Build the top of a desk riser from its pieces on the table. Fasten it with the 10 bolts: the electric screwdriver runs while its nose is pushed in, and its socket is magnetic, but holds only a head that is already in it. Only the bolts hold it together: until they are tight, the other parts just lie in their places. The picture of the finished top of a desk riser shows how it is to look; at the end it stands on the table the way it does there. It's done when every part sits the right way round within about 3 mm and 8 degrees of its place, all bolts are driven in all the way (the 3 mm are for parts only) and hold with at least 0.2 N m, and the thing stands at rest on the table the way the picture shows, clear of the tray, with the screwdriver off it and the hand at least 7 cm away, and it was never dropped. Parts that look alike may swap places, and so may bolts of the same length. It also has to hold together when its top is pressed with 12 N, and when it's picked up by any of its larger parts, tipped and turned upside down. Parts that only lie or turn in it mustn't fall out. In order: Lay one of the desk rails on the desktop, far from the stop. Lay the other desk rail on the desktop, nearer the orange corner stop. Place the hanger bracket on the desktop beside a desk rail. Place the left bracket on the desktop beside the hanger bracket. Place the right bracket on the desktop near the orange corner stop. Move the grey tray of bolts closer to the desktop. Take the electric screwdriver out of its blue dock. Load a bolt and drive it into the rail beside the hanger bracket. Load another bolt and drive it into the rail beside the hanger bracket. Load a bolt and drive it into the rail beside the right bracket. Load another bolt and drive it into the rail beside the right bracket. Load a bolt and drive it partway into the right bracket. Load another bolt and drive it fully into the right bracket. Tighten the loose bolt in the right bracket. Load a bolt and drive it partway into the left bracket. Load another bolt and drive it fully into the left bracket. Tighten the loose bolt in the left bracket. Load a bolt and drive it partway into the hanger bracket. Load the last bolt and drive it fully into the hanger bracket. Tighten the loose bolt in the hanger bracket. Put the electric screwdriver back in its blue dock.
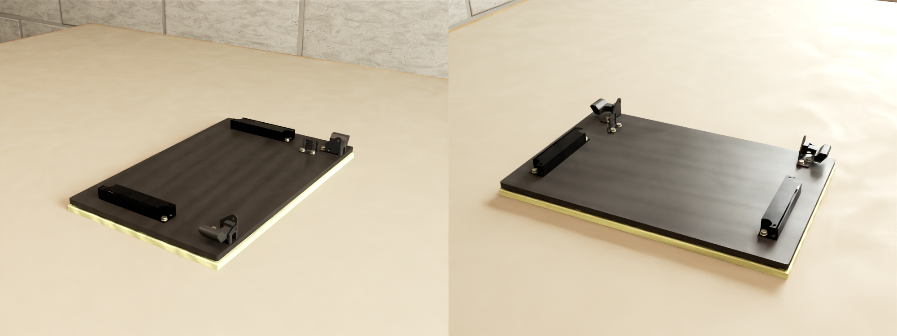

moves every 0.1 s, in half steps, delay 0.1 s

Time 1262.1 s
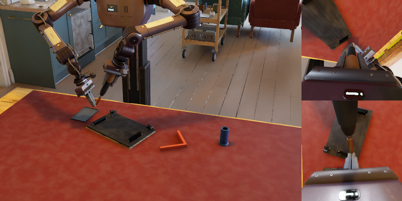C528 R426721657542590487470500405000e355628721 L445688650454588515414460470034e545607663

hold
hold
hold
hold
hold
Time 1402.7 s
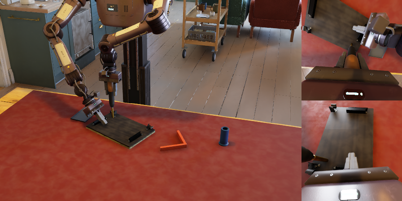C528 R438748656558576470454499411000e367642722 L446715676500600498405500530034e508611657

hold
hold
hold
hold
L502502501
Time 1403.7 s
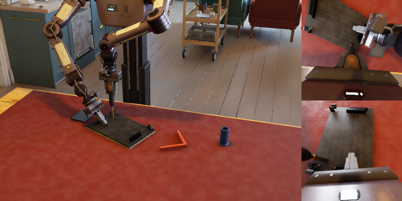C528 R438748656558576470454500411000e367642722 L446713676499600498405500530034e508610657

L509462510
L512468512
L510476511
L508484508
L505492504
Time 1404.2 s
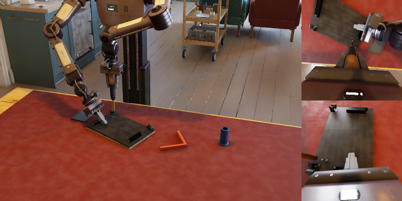C528 R438748656558576470454499411000e367642722 L448705679499600498405500530034e511606656

hold
hold
hold
hold
hold
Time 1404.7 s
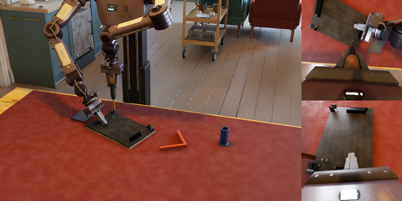C528 R438748656558576470454500411000e367642722 L448704679500600498405500530034e511606656

hold
hold
hold
hold
hold
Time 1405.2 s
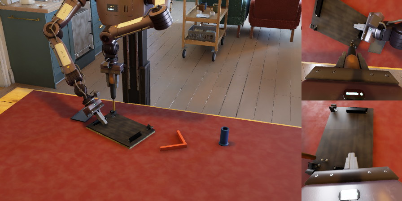C528 R438748656558576470454500411000e367642722 L448704679500600498405500530034e511606656

hold
hold
hold
hold
hold
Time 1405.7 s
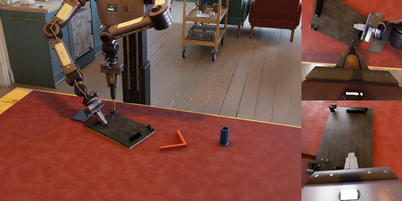C528 R438748656558576470454500411000e367642722 L448704679500600498405500530034e511606656

hold
hold
hold
hold
hold
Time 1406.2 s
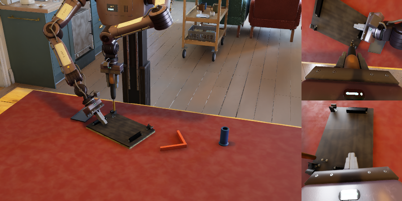C528 R438748656558576470454500411000e367642722 L448704679500600498405500530034e511606656

hold
hold
hold
hold
hold
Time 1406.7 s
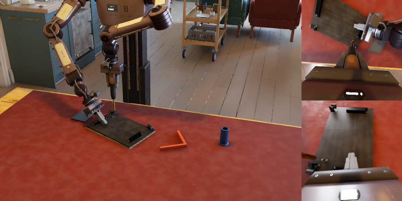C528 R438748656558576470454500411000e367642722 L448704679500600498405500530034e511606656

hold
hold
hold
hold
hold
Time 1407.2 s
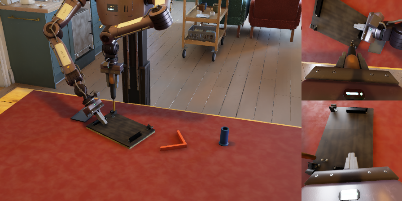C528 R438748656558576470454500411000e367642722 L448704679500600498405500530034e511606656

hold
hold
hold
hold
hold
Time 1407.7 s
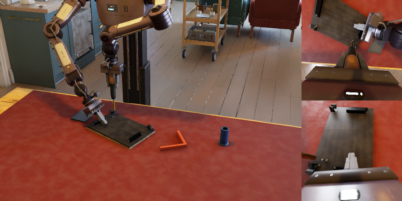C528 R438748656558576470454500411000e367642722 L448704679500600498405500530034e511606656

hold
hold
hold
hold
hold
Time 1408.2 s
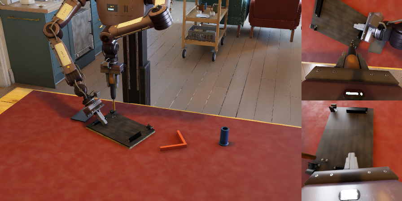C528 R438748656558576470454500411000e367642722 L448704679500600498405500530034e511606656

hold
hold
hold
hold
hold
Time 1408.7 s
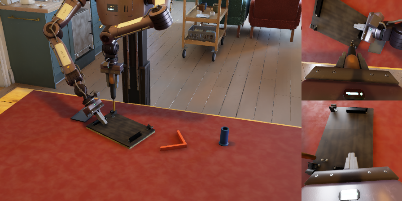C528 R438748656558576470454500411000e367642722 L448704679500600498405500530034e511606656

hold
hold
hold
hold
hold
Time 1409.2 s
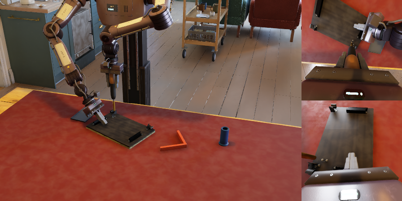C528 R438748656558576470454500411000e367642722 L448704679500600498405500530034e511606656

hold
hold
hold
hold
hold
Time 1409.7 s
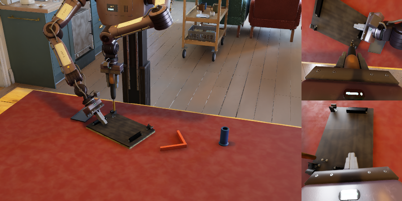C528 R438748656558576470454500411000e367642722 L448704679500600498405500530034e511606656

hold
hold
hold
hold
hold
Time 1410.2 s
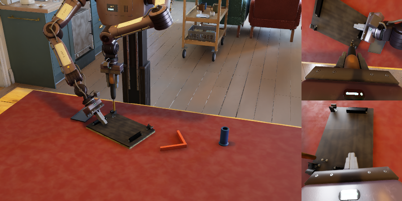C528 R438748656558576470454500411000e367642722 L448704679500600498405500530034e511606656

hold
hold
hold
hold
hold
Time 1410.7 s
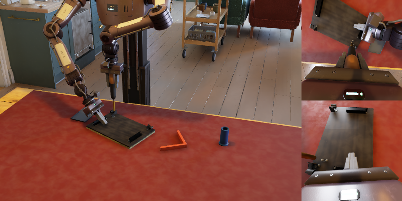C528 R438748656558576470454500411000e367642722 L448704679500600498405500530034e511606656

hold
hold
hold
hold
hold
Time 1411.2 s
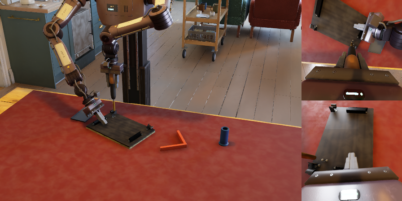C528 R438748656558576470454500411000e367642722 L448704679500600498405500530034e511606656

hold
hold
hold
hold
hold
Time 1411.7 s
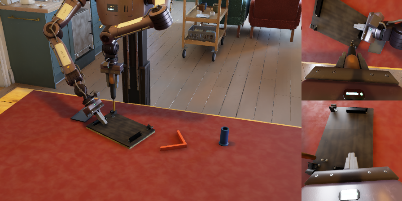C528 R438748656558576470454500411000e367642722 L448704679500600498405500530034e511606656

hold
hold
hold
hold
hold
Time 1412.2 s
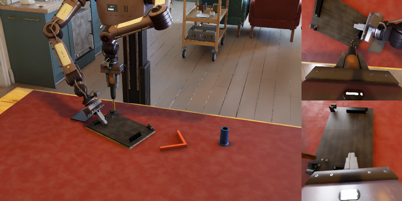C528 R438748656558576470454500411000e367642722 L448704679500600498405500530034e511606656

hold
hold
hold
hold
hold
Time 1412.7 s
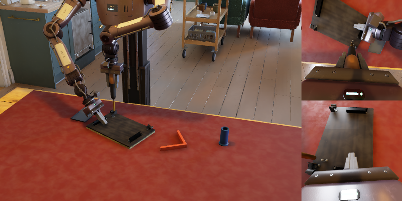C528 R438748656558576470454500411000e367642722 L448704679500600498405500530034e511606656

hold
hold
hold
hold
hold
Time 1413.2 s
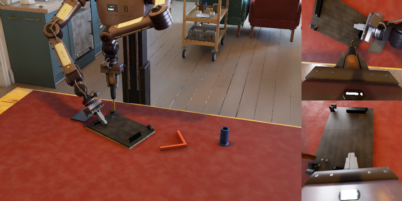C528 R438748656558576470454500411000e367642722 L448704679500600498405500530034e511606656

hold
hold
hold
hold
hold
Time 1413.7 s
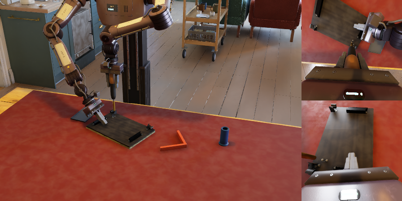C528 R438748656558576470454500411000e367642722 L448704679500600498405500530034e511606656

hold
hold
hold
hold
hold
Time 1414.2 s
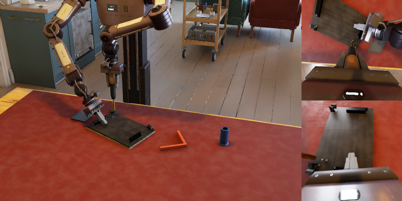C528 R438748656558576470454500411000e367642722 L448704679500600498405500530034e511606656

hold
hold
hold
hold
hold
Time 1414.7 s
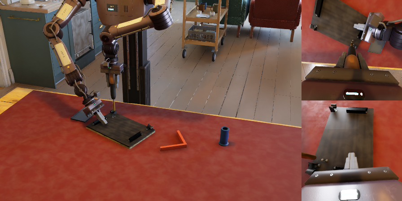C528 R438748656558576470454499411000e367642722 L448704679500600498405500530034e511606656

hold
hold
hold
hold
hold
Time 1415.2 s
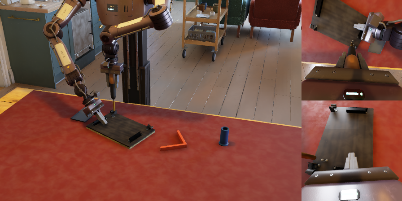C528 R438748656558576470454499411000e367642722 L448704679500600498405500530034e511606656

hold
hold
L502500501
L502506501
L502512501
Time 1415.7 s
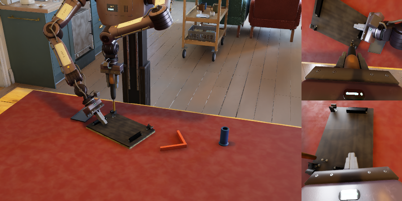C528 R438748656558576470454499411000e367642722 L448705679499600498405500530034e511606656

L501518503
L501520503
L502518501
L502514501
L502508501
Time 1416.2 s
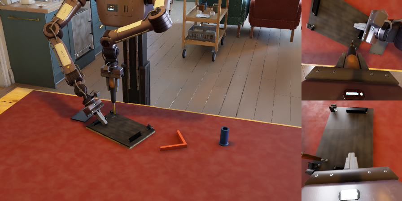C528 R438748656558576470454500411000e367642722 L448710679500600498405500530034e510609657

L502504501
hold
hold
L500498500
hold
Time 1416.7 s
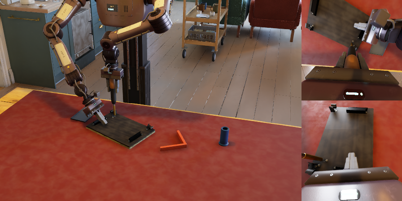C528 R438748656558576470454499411000e367642722 L448712679500600498405500530034e510610657

L501498503
L501500503
hold
L502500501
L502500501
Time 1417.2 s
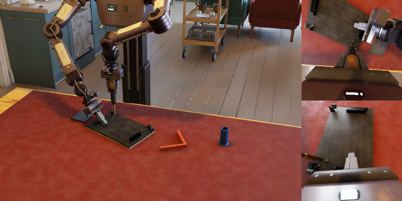C528 R438748656558576470454499411000e367642722 L448712679500600498405500530034e510610657

hold
hold
hold
hold
hold
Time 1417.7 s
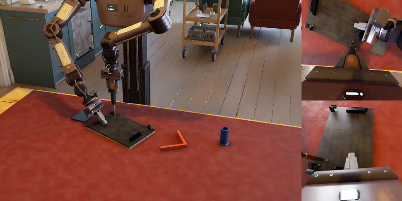C528 R438748656558576470454499411000e367642722 L448713679500600498405500530034e510611657

hold
hold
hold
hold
hold
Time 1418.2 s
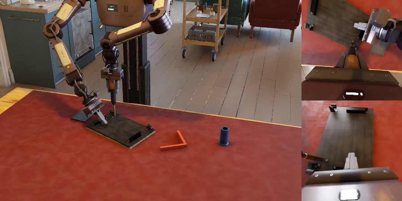C528 R438748656558576470454499411000e367642722 L448713679500600498405500530034e510611657

hold
hold
hold
hold
hold
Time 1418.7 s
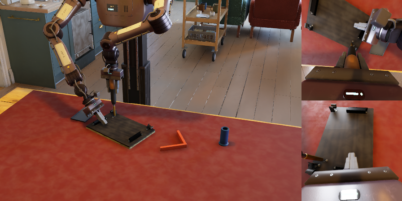C528 R438748656558576470454499411000e367642722 L448713679500600498405500530034e510611657

hold
hold
hold
hold
L502500501
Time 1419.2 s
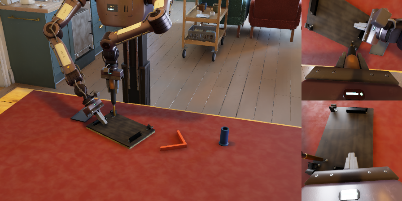C528 R438748656558576470454499411000e367642722 L448713679500600498405500530034e510611657

hold
hold
L502500501
L502502501
L500502500
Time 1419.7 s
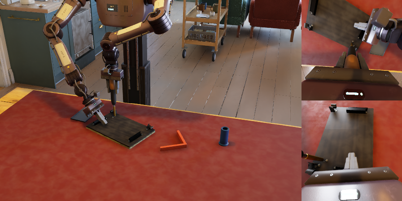C528 R438748656558576470454499411000e367642722 L448713679499600498405500530034e510611657

L500502500
hold
L502502501
hold
L502504501
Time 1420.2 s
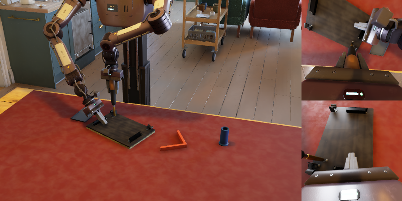C528 R438748656558576470454499411000e367642722 L448714679500600498405500530034e510611657

hold
L502504501
hold
L502504501
hold
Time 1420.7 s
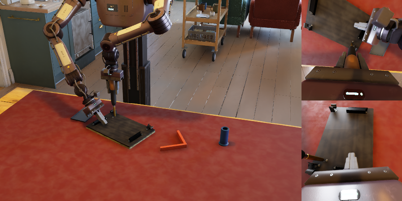C528 R438748656558576470454499411000e367642722 L448714679500600498405500530034e510611657

L502504501
hold
L500506500
hold
hold
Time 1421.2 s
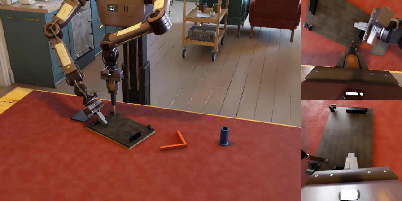C528 R438748656558576470454499411000e367642722 L448714679500600498405501530034e510612657

L501504503
hold
L502506501
hold
hold
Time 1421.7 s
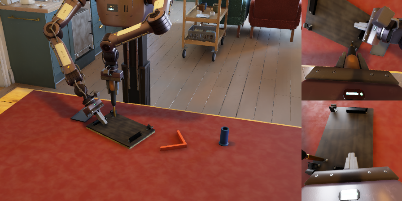C528 R438748656558576470454499411000e367642722 L448714679500600498405501530034e509612657

hold
L502506501
hold
L502506501
hold
